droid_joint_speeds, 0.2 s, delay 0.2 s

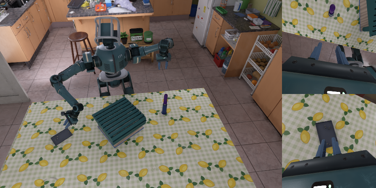R joints 90 59 -107 90 -124 95 99, 488 -487 111, 2 -64 -76, -90 -34 26, 20. L joints 136 63 -103 96 -65 116 26, 388 352 404, 0 0 -100, -18 -98 0, 46. Torso joints 347. Base. Camera 1496 -163 1283, -69 20 -70, 30 95 -2

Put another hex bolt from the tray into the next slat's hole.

[-0.35, -0.22, 0.06, -0.82, -0.08, -0.20, 0.74, 0.82, 0.00, 0.00, 0.00, 0.00, 0.00, 0.00, 0.00, 0.58, 0.000, 0.000, 0.000, 0.00]
